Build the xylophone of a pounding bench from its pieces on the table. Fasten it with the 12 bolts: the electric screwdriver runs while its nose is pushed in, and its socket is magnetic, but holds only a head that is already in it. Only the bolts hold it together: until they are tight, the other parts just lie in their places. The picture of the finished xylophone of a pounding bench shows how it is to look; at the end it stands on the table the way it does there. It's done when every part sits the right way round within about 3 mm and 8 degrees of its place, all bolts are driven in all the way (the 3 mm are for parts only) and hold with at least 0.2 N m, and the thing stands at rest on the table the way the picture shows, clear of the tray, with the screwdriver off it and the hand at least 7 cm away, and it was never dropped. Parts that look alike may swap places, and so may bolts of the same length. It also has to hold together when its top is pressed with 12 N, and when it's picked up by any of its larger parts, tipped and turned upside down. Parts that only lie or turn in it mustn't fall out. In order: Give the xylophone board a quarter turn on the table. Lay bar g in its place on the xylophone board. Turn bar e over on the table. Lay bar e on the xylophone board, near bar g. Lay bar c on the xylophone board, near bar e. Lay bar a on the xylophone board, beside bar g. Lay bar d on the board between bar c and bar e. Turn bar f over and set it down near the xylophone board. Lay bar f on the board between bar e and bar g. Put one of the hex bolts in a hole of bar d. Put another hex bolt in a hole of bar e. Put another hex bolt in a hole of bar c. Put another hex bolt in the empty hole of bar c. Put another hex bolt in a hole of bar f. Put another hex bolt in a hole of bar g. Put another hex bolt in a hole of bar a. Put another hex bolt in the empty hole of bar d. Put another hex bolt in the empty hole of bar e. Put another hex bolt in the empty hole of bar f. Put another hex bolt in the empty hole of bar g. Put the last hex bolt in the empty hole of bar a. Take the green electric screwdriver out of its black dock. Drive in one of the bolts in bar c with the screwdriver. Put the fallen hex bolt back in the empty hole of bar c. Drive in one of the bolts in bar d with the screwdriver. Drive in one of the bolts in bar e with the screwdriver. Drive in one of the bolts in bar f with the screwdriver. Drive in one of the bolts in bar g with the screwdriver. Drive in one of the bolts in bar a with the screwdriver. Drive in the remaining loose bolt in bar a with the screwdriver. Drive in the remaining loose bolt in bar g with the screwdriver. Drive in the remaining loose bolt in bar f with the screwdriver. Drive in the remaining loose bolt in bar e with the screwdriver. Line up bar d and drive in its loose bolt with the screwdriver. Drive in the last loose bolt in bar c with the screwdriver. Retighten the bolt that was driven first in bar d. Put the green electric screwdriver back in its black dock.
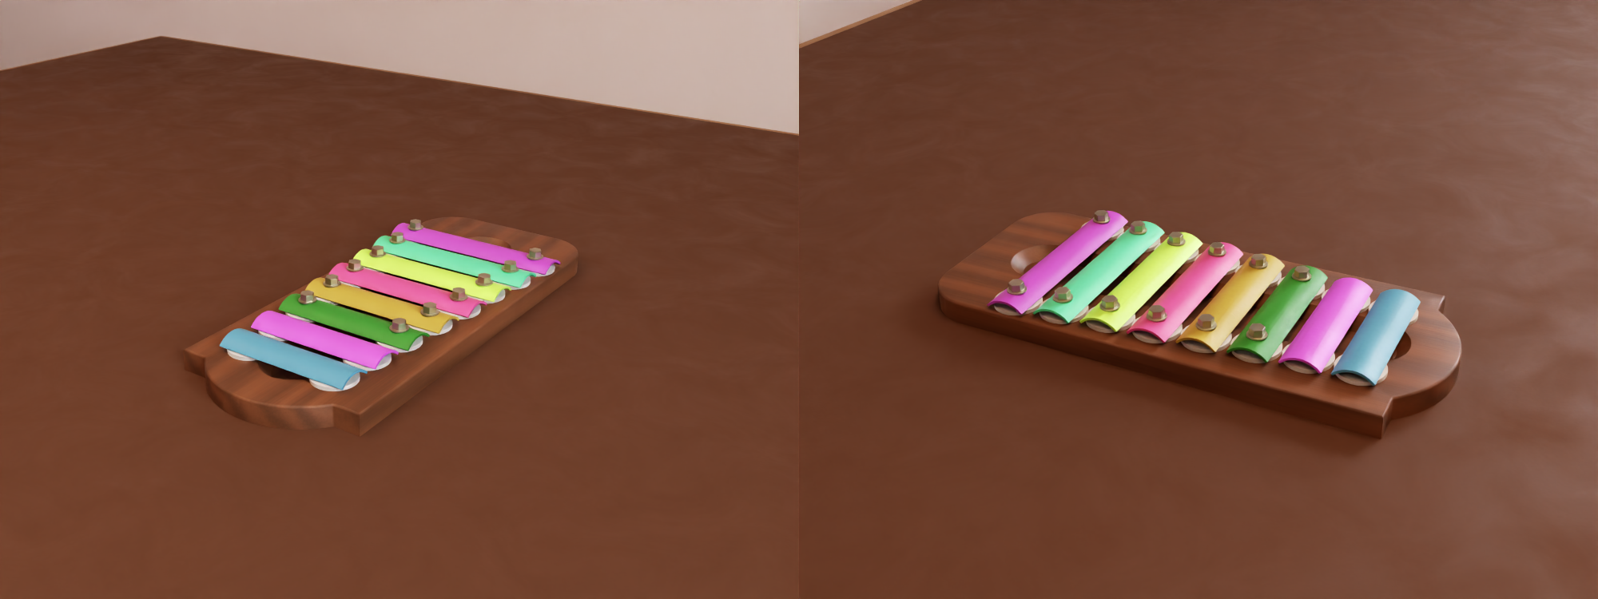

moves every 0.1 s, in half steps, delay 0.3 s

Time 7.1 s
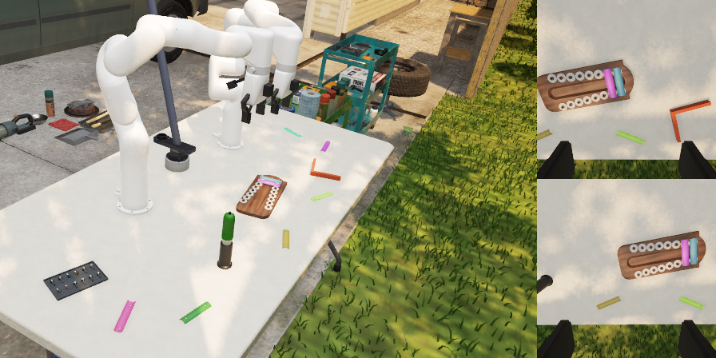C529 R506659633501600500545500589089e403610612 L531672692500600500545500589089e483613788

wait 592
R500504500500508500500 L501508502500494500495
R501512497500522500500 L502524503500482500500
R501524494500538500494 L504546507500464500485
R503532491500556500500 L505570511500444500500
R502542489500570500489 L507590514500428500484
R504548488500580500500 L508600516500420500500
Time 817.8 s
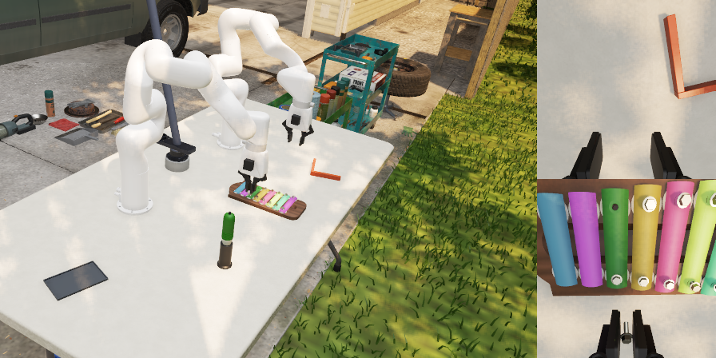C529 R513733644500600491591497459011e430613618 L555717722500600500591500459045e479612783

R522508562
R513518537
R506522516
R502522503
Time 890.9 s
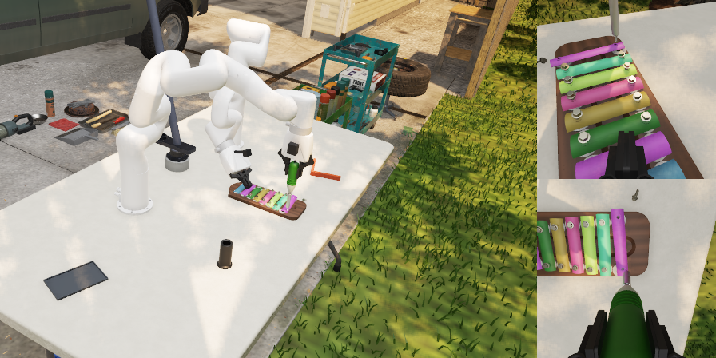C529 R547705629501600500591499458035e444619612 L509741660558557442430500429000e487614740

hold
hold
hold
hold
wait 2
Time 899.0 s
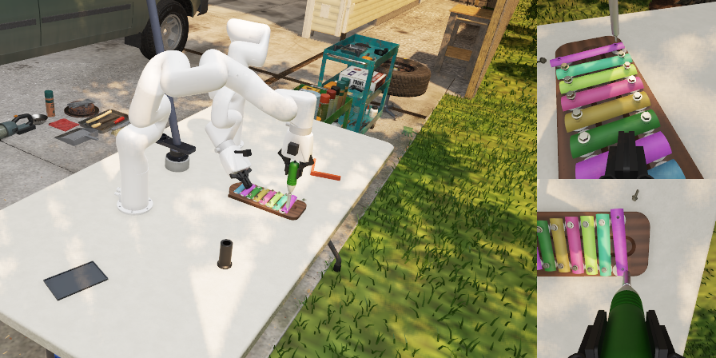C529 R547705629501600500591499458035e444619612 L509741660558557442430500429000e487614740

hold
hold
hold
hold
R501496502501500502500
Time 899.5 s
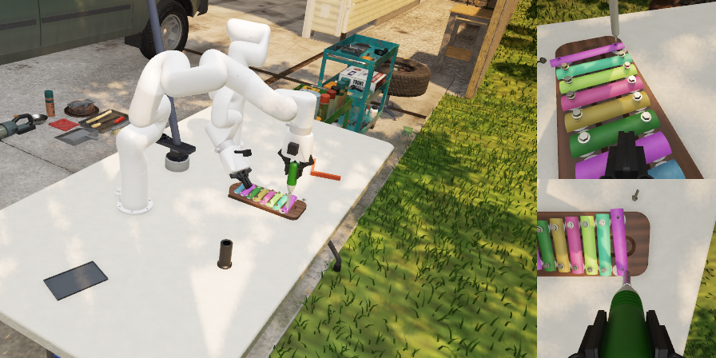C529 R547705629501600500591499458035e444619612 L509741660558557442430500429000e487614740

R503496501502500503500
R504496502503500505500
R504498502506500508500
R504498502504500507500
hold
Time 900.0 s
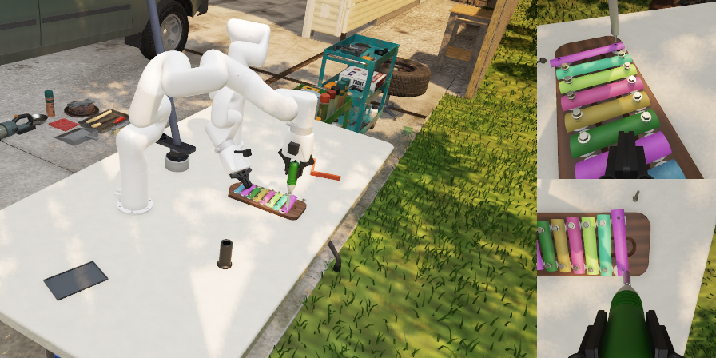C529 R547704629500600501591501458035e445619611 L509741660558557442430500429000e487614740

hold
hold
hold
hold
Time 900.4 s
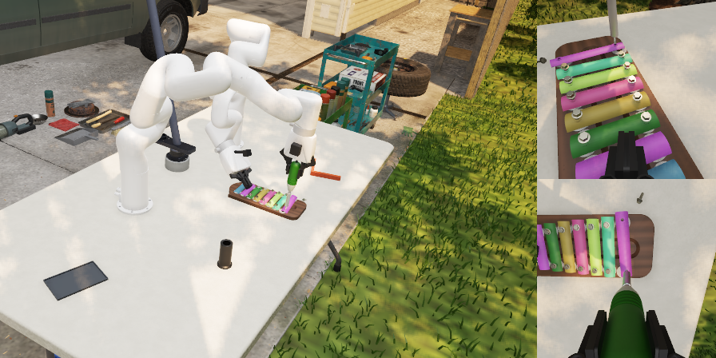C529 R548704629495600503591505458035e448621610 L509741660558557442430500429000e487614740

hold
hold
hold
hold
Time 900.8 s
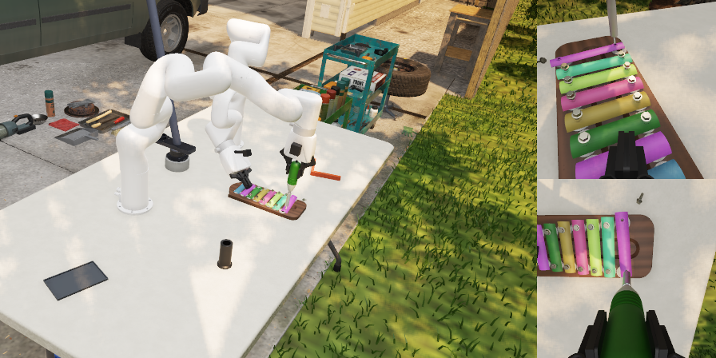C529 R548704630496600503591505458035e448621611 L509741660558557442430500429000e487614740

hold
hold
hold
hold
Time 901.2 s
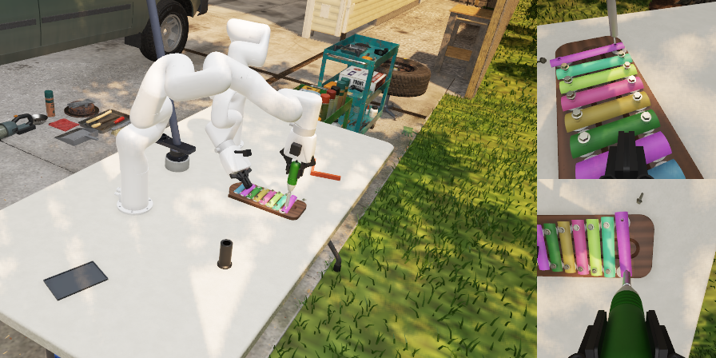C529 R548704630496600503591505458035e448621610 L509741660558557442430500429000e487614740

hold
hold
hold
hold
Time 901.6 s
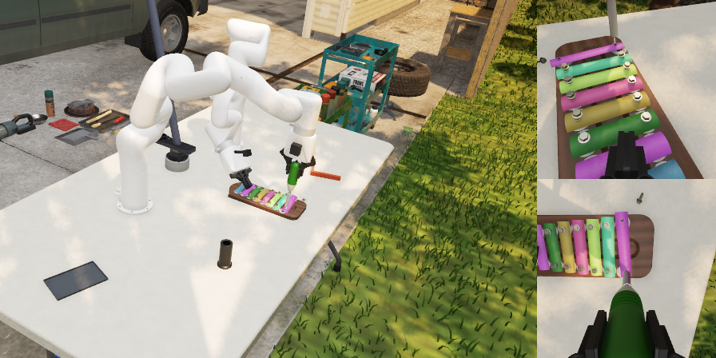C529 R548704630496600503591505458035e448621610 L509741660558557442430500429000e487614740

hold
hold
hold
hold
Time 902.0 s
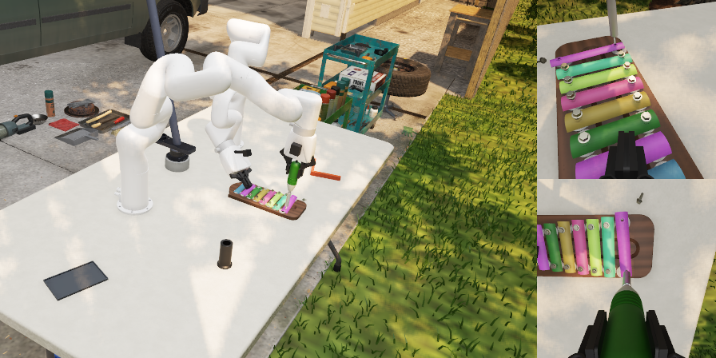C529 R548704630496600503591505458035e448621610 L509741660558557442430500429000e487614740

hold
hold
hold
hold
hold
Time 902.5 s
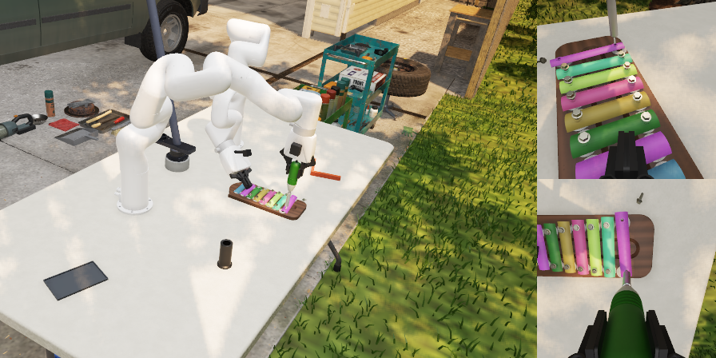C529 R548704630496600503591505458035e448621610 L509741660558557442430500429000e487614740

hold
hold
hold
hold
hold
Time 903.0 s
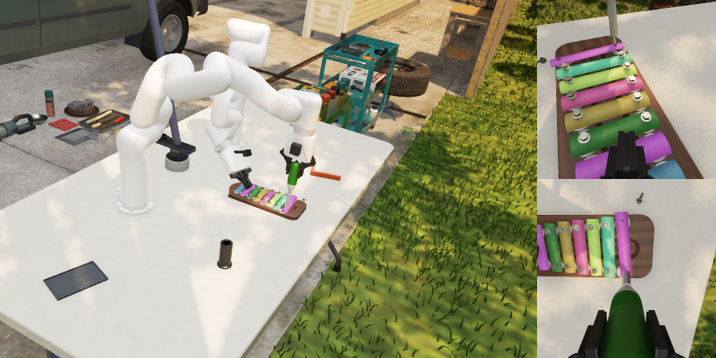C529 R548704630496600503591505458035e448621610 L509741660558557442430500429000e487614740

hold
hold
hold
hold
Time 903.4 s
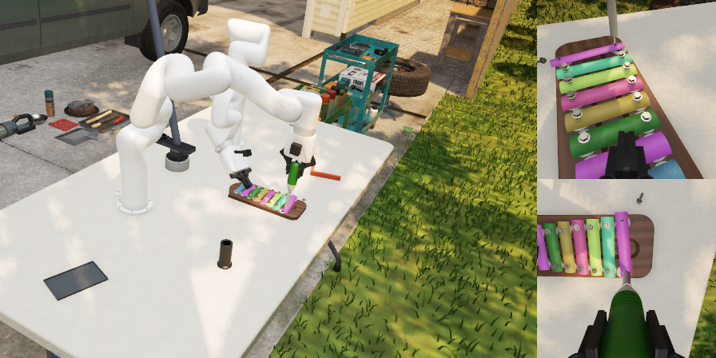C529 R548704630496600503591505458035e448621610 L509741660558557442430500429000e487614740

hold
hold
hold
hold
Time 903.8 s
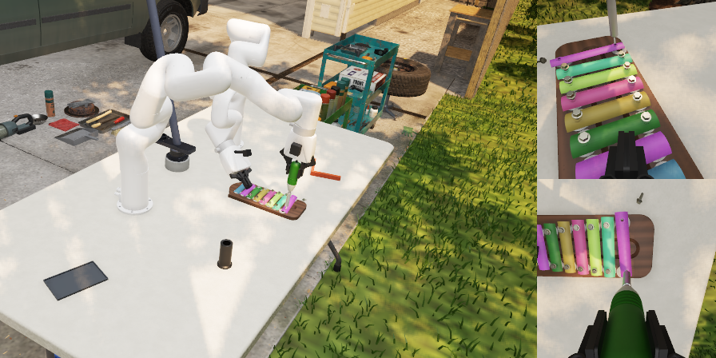C529 R548704630496600503591505458035e448621610 L509741660558557442430500429000e487614740

hold
hold
hold
hold
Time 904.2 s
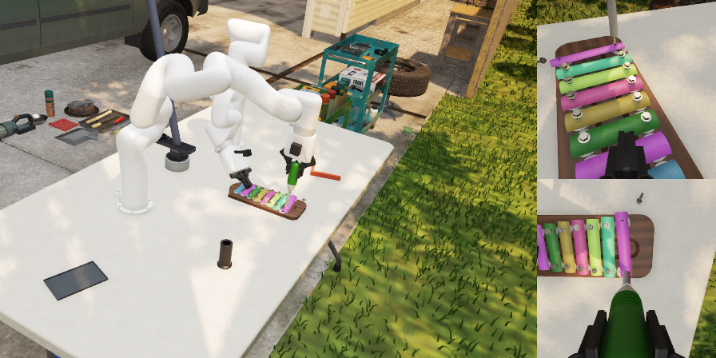C529 R548704630496600503591505458035e448621610 L509741660558557442430500429000e487614740

hold
hold
hold
hold
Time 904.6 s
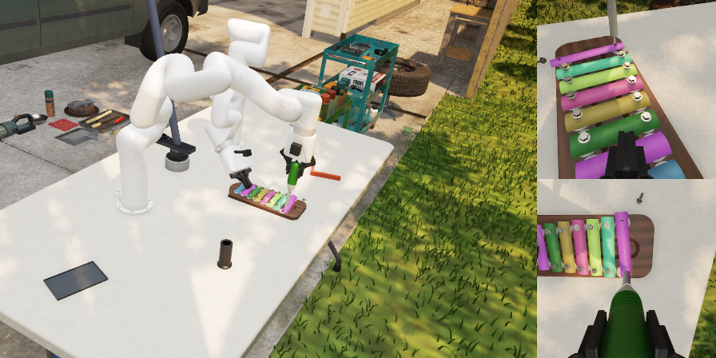C529 R548704630496600503591505458035e448621610 L509741660558557442430500429000e487614740

hold
hold
hold
hold
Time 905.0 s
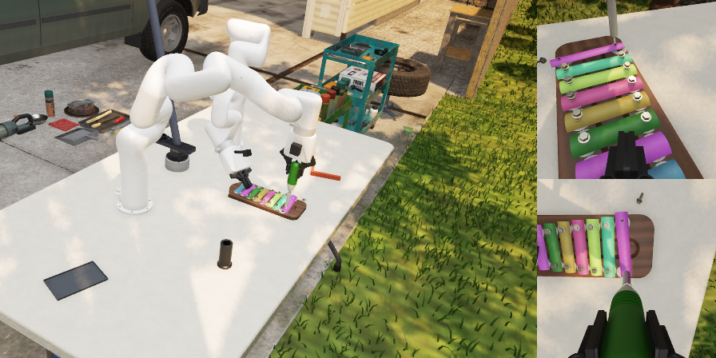C529 R548704630496600503591505458035e448621610 L509741660558557442430500429000e487614740

hold
hold
hold
R500500500
hold
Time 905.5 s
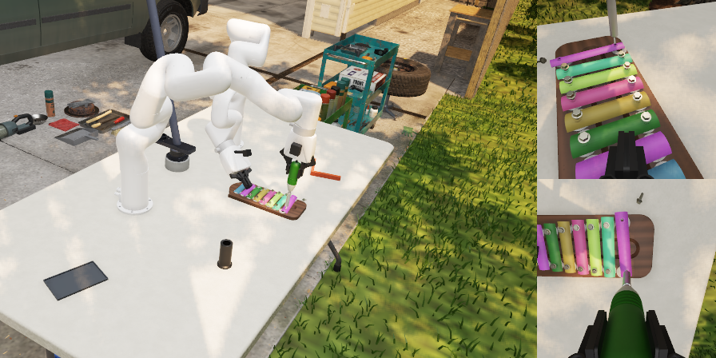C529 R548704630496600503591505458035e448621610 L509741660558557442430500429000e487614740

hold
R500500500
hold
hold
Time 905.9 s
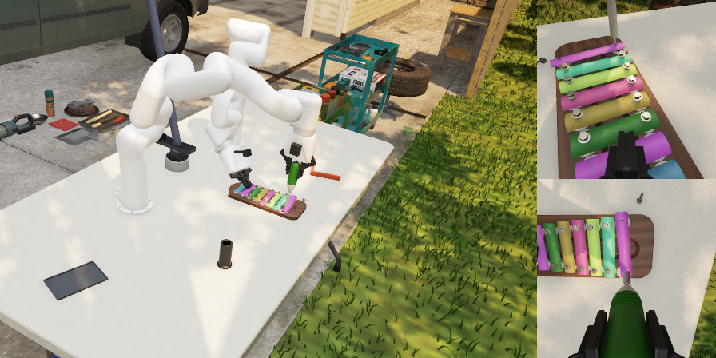C529 R548705630496600503591505458035e448621610 L509741660558557442430500429000e487614740

R500500500
hold
hold
R498498501
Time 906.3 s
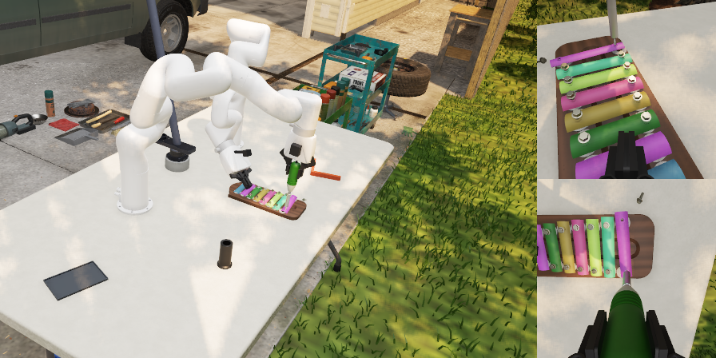C529 R548705630496600503591505458035e448621610 L509741660558557442430500429000e487614740

hold
hold
hold
hold
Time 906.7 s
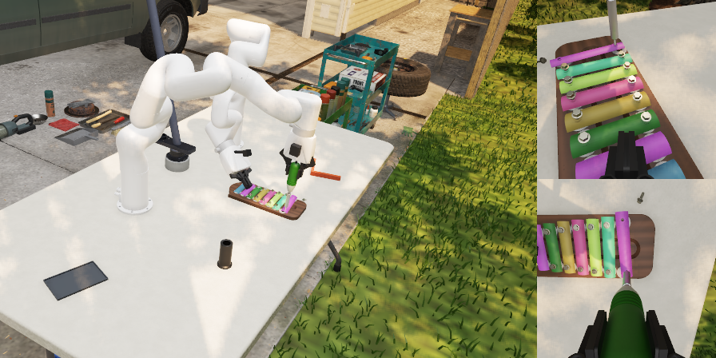C529 R548705630495600503591506458035e448621610 L509741660558557442430500429000e487614740

hold
hold
hold
hold
hold
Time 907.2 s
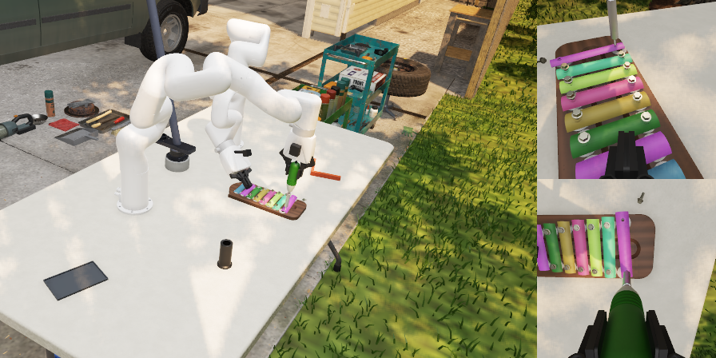C529 R548705630496600503591505458035e448621611 L509741660558557442430500429000e487614740

hold
hold
hold
hold
hold
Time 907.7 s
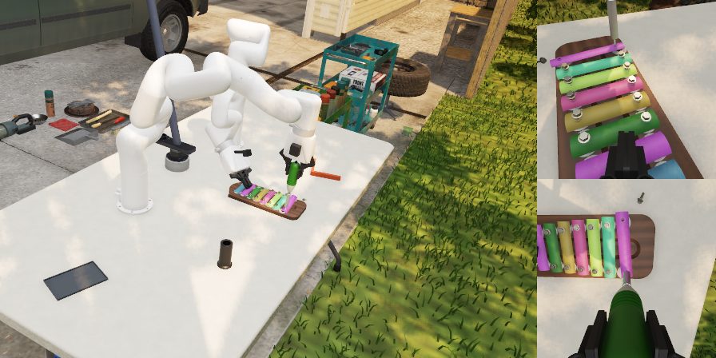C529 R548705630496600503591505458035e448621611 L509741660558557442430500429000e487614740

hold
hold
hold
hold
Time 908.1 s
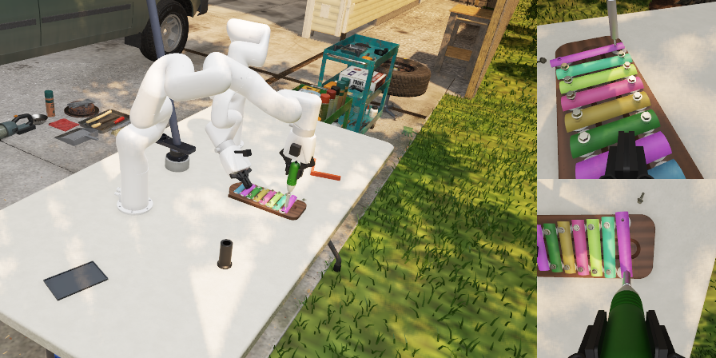C529 R548705630496600503591505458035e448621611 L509741660558557442430500429000e487614740

hold
hold
hold
hold
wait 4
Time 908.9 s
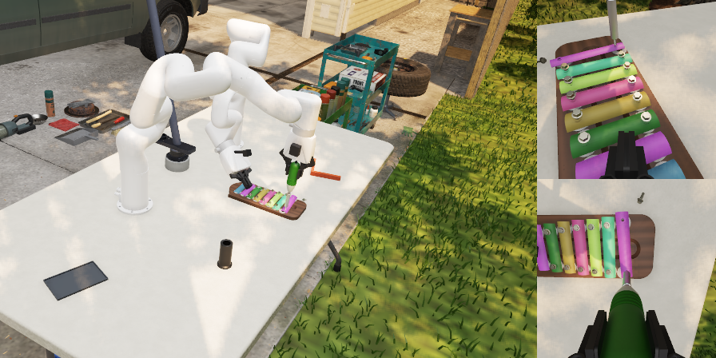C529 R548705630496600503591505458035e448621611 L509741660558557442430500429000e487614740

hold
hold
hold
hold
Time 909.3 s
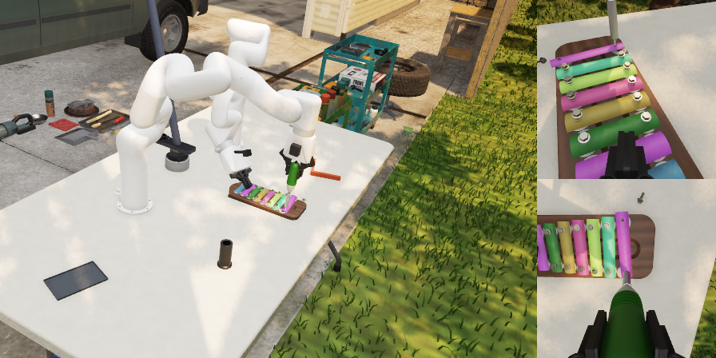C529 R548705630496600503591505458035e448621611 L509741660558557442430500429000e487614740

hold
hold
hold
hold
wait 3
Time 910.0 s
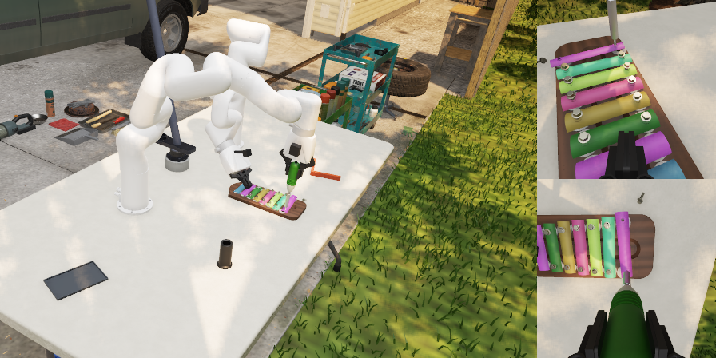C529 R548705630496600503591505458035e448621611 L509741660558557442430500429000e487614740

hold
hold
hold
hold
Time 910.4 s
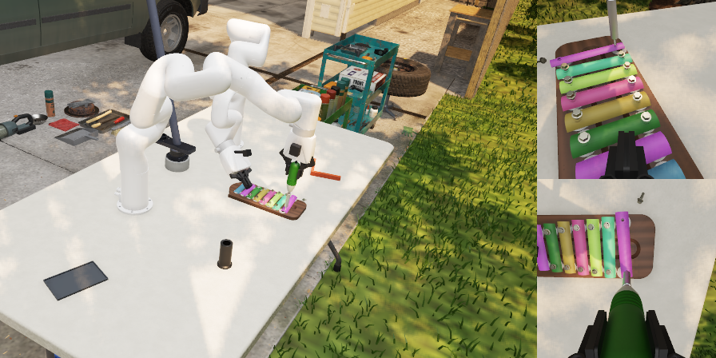C529 R548705630496600503591505458035e448621611 L509741660558557442430500429000e487614740

hold
hold
hold
hold
hold
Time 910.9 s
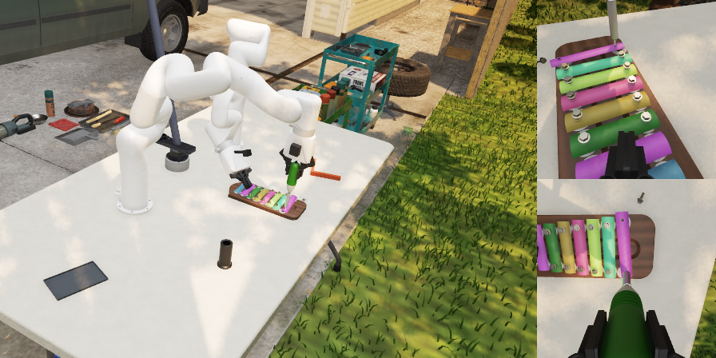C529 R548705630496600503591505458035e448621611 L509741660558557442430500429000e487614740

hold
hold
hold
hold
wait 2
